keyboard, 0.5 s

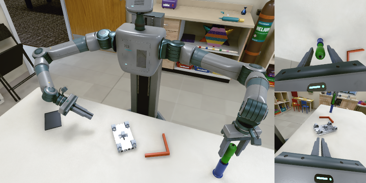R -268 800 764, 86 47 -20, -23 0 -97, 8. L 401 712 465, -1 100 0, -100 -1 -9, 62. Base. Camera 889, 0 63 78, 100 -1 0

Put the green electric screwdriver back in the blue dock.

L> a1 r73 w1
